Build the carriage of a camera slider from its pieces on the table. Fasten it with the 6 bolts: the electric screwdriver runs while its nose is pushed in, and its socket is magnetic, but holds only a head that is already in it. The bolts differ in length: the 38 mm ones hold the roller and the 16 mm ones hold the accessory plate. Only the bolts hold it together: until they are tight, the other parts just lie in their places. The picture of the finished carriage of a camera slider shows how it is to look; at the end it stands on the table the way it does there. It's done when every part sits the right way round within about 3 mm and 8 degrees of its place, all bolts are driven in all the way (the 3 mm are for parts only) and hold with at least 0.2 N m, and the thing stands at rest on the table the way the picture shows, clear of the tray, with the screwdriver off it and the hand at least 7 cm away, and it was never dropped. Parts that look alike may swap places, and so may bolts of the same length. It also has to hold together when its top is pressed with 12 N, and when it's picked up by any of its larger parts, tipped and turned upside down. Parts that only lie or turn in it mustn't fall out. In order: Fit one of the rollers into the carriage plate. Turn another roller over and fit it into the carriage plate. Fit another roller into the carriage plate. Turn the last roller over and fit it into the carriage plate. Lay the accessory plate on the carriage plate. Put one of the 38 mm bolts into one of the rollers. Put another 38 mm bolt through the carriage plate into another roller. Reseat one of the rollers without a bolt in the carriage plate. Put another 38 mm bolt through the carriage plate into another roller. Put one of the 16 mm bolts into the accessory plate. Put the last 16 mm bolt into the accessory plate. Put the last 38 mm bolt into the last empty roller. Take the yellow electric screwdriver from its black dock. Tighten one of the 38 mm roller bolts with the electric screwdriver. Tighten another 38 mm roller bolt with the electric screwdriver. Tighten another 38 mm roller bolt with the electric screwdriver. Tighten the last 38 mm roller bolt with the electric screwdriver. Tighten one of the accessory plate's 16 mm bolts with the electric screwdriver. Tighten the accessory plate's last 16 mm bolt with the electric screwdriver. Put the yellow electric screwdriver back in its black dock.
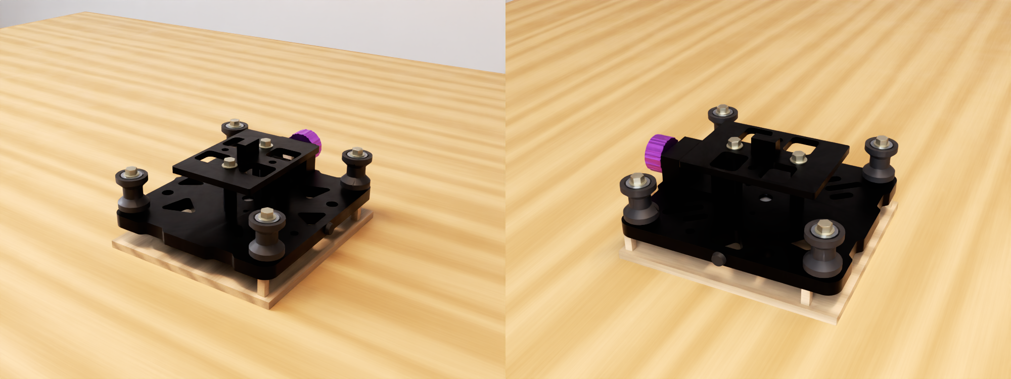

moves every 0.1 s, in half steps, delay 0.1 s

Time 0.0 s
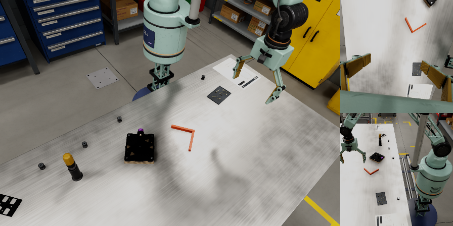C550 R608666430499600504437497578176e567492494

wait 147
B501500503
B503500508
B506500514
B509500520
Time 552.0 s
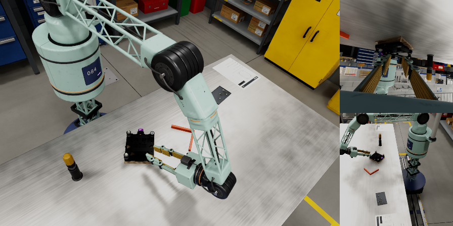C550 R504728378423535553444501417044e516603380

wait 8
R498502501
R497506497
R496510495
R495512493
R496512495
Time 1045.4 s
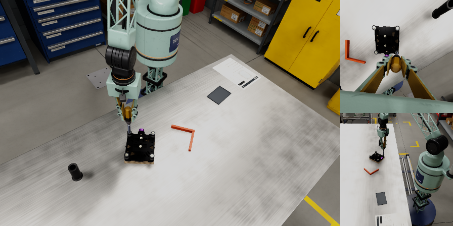C550 R471705414499600504400499509032e479511453

R500504500
hold
hold
hold
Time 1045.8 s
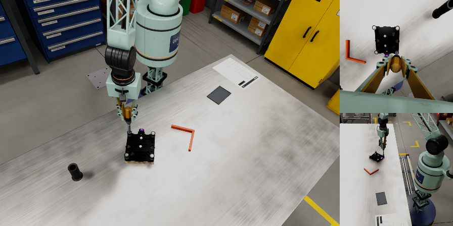C550 R471705414500600505400499509032e479511453

hold
hold
hold
hold
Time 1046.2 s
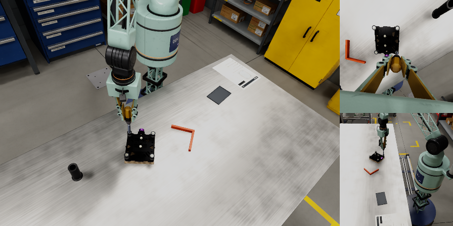C550 R471705414499600505400499509032e479511453

hold
hold
hold
hold
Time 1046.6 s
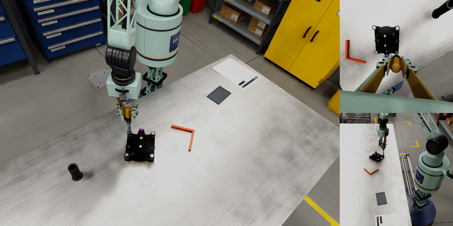C550 R471705414499600505400499509032e479511453

hold
hold
hold
hold
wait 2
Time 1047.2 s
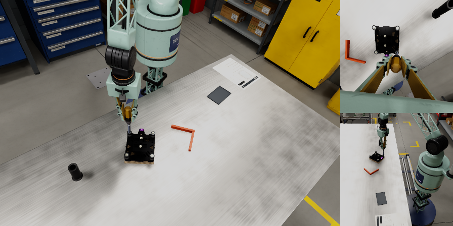C550 R471705414499600505400499509032e479511453

hold
hold
hold
hold
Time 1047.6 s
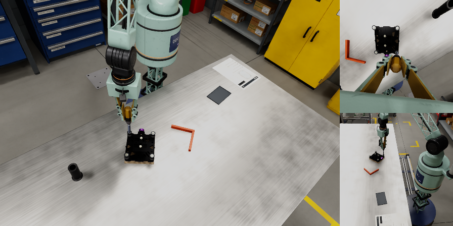C550 R471705414499600505400499509032e479511453

hold
hold
hold
hold
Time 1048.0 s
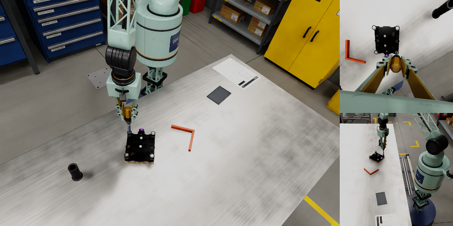C550 R471705414499600505400499509032e479511453

hold
hold
hold
hold
hold
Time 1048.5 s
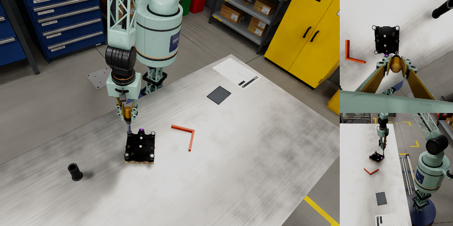C550 R471705414499600505400499509032e479511453

hold
hold
hold
hold
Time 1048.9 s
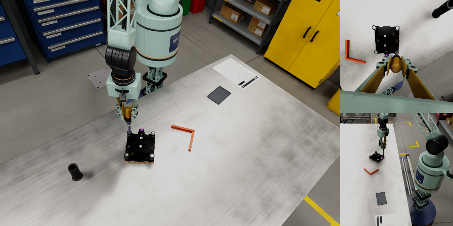C550 R471705414499600505400499509032e479511453

hold
hold
hold
hold
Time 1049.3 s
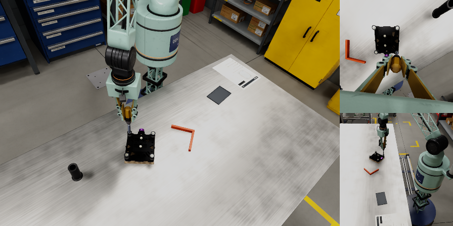C550 R471705414499600505400499509032e479511453

hold
hold
hold
R500506500
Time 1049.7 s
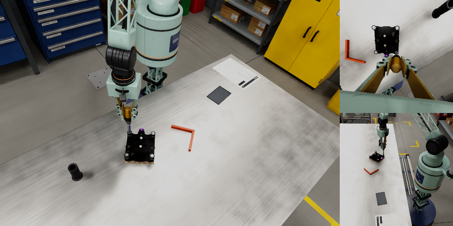C550 R471705414499600505400499509032e479511453

R500504500
hold
hold
hold
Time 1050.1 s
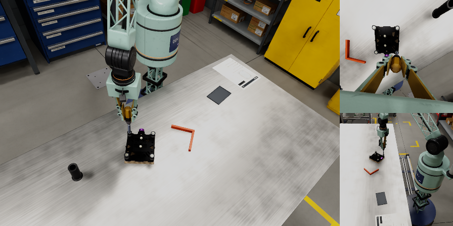C550 R471705414499600505400499509032e479511453

hold
hold
hold
hold
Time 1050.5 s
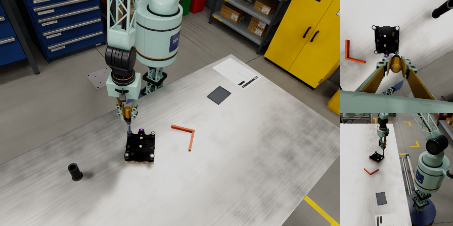C550 R471705414499600505400499509032e479511453

hold
hold
hold
hold
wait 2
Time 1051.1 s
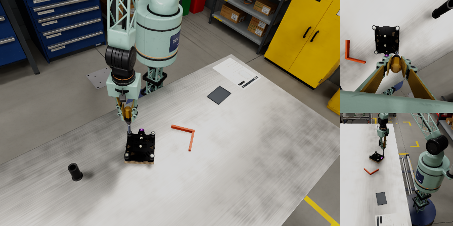C550 R471705414499600505400499509032e479511453

hold
hold
R501506502
R501504502
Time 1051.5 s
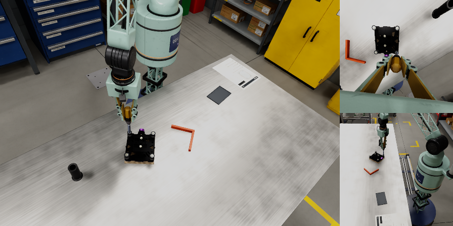C550 R471705414499600505400499509032e479511453

hold
hold
hold
hold
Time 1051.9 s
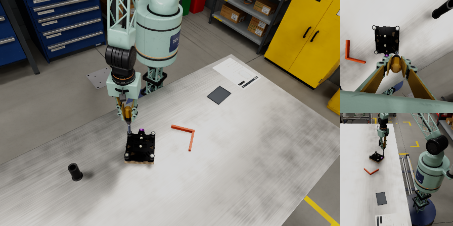C550 R471705414500600504400499509032e479510453

hold
hold
hold
hold
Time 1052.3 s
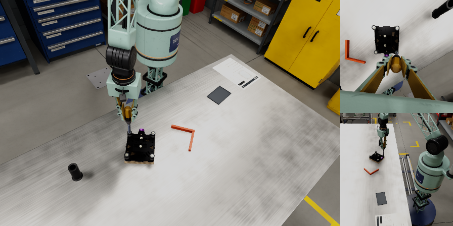C550 R471705414499600505400498509032e479510453

hold
R500506500
R500506500
hold
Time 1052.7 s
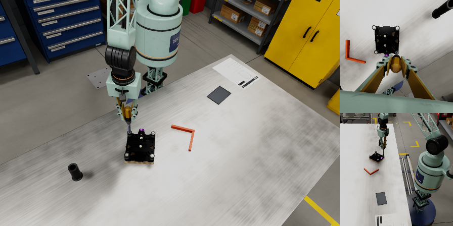C550 R471705414499600505400499509032e479511453

hold
hold
hold
hold
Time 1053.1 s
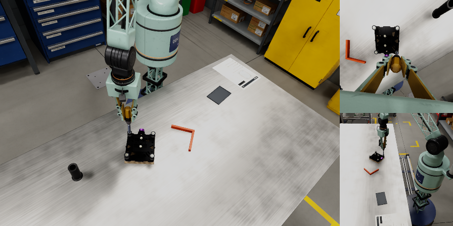C550 R471705414500600505400499509032e478511453

hold
hold
hold
hold
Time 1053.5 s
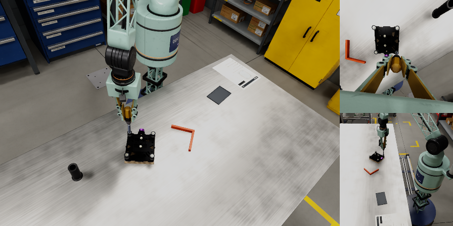C550 R471705414499600505400499509032e479511453

hold
hold
hold
hold
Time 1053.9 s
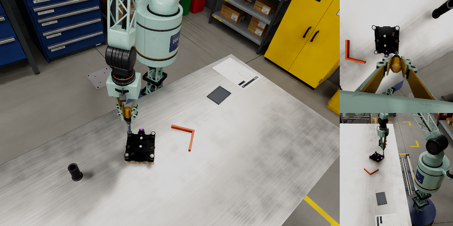C550 R471705414499600505400499509032e479511453

hold
hold
hold
hold
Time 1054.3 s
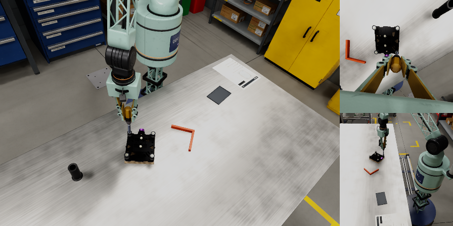C550 R471705414500600505400499509032e479511453

hold
hold
hold
hold
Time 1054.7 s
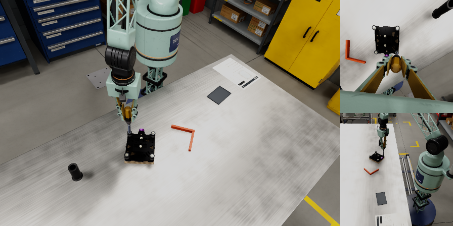C550 R471705414500600505400499509032e479511453

hold
hold
hold
hold
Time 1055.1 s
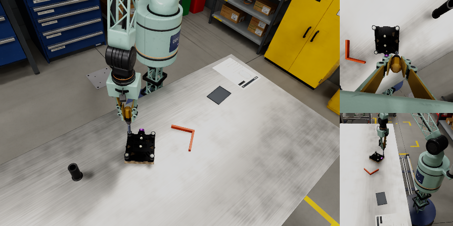C550 R471705414499600505400499509032e479511453

hold
hold
R498504501
hold
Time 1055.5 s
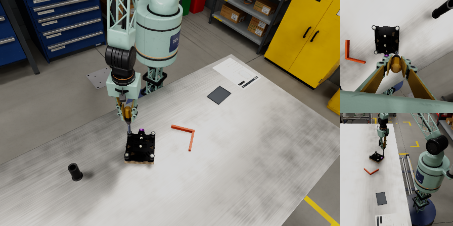C550 R471705414500600505400499509032e479511453

hold
hold
hold
hold
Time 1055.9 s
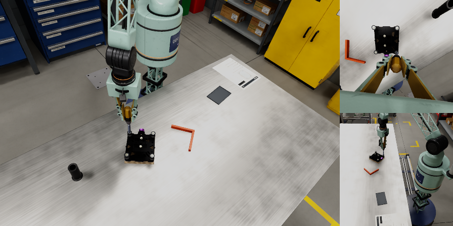C550 R471705414499600505400499509032e479511453

hold
hold
R500506500
R500504500
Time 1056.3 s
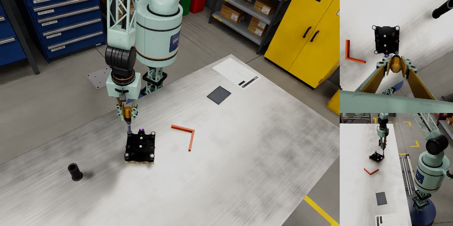C550 R471705414500600505400499509032e479511453

R501504502
hold
hold
hold
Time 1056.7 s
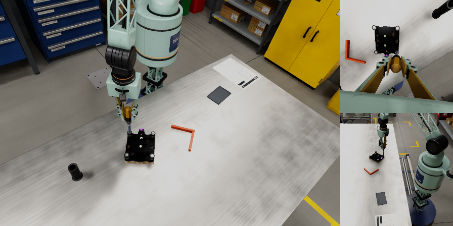C550 R471705414499600504400499509032e479510453

hold
hold
hold
hold
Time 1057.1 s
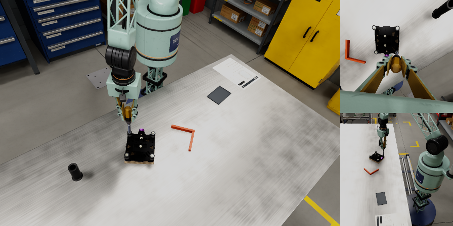C550 R471705414499600504400499509032e479511453

hold
hold
R500504500
hold
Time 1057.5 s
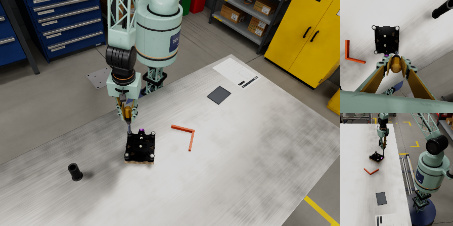C550 R471705414499600505400499509032e479510453

hold
hold
hold
hold
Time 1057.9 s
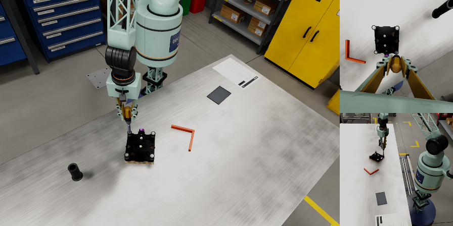C550 R471705414499600505400499509032e479511453

hold
hold
hold
hold
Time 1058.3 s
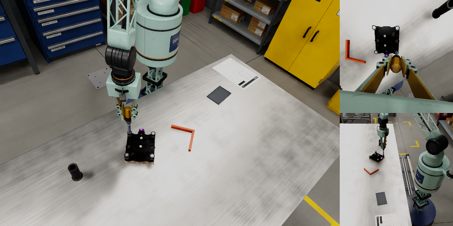C550 R471705414500600505400499509032e479511453

hold
hold
hold
hold
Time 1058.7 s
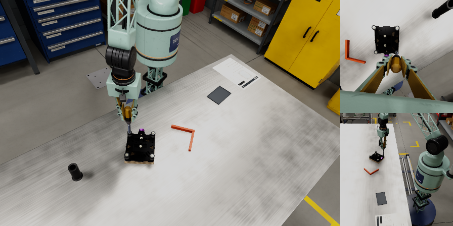C550 R471705414499600505400499509032e479511453

hold
hold
hold
hold
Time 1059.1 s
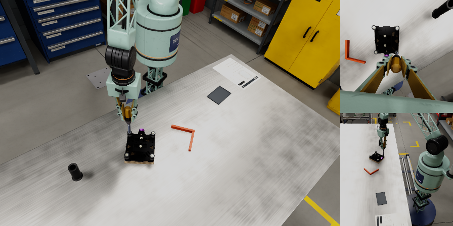C550 R471705414499600505400499509032e479511453

hold
hold
hold
hold
hold
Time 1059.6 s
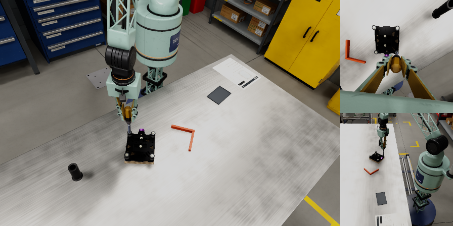C550 R471705414500600505400499509032e479511453

hold
hold
hold
hold
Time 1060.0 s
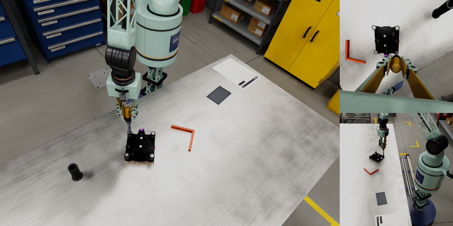C550 R471705414499600505400499509032e479511453

hold
hold
hold
hold
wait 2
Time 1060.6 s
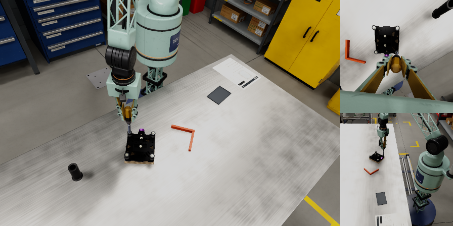C550 R471705414499600505400499509032e479511453

hold
hold
hold
R501496502
R500486500
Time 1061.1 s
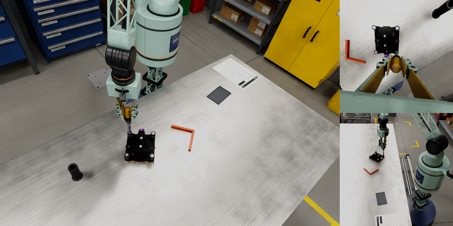C550 R471705414499600505400499509032e479511453

R500476500
R501466497
R510462488
R523466475498500501500
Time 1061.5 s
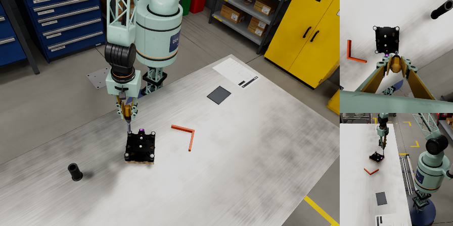C550 R471701414500600505400499509032e479507455

R541472460
R554476448500500500500
R558482444502500499500
R554492450
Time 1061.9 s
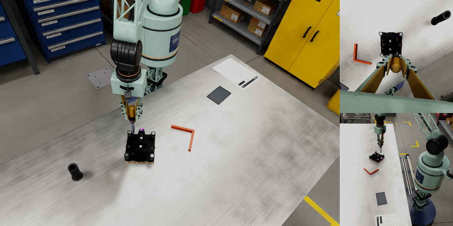C550 R478694406499600505400498509032e486505456

R533504469
R514514486
hold
hold
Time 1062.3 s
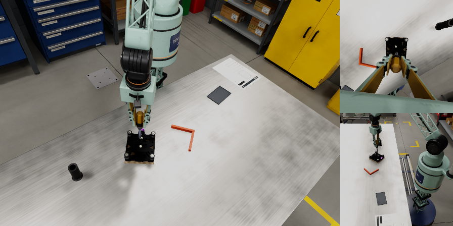C550 R486695399499600506400498509032e492508453

R501498502500500500500
R500498500
hold
hold
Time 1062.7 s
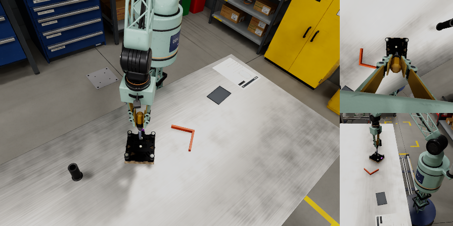C550 R486696399499600505400499509032e491508452

hold
hold
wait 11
R501496502
R502490512
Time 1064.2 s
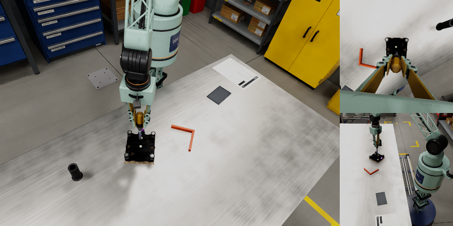C550 R485696399499600505400499509032e491508452

R503486520
R505498524
R505512519
R503514509
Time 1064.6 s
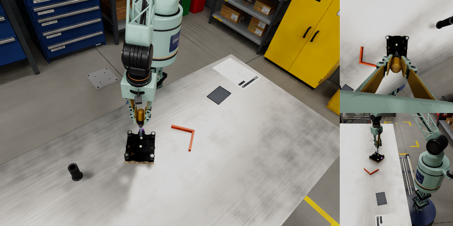C550 R486695403499600504400499509032e492506454

R501504504
hold
hold
hold
hold
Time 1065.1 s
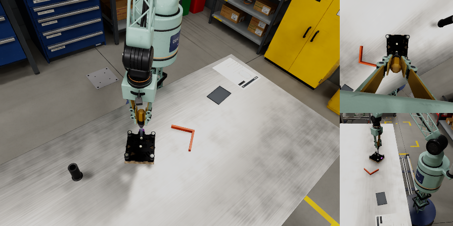C550 R487696404499600505400499509032e492507453

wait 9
R499500498
hold
R499502498
hold
R499500498
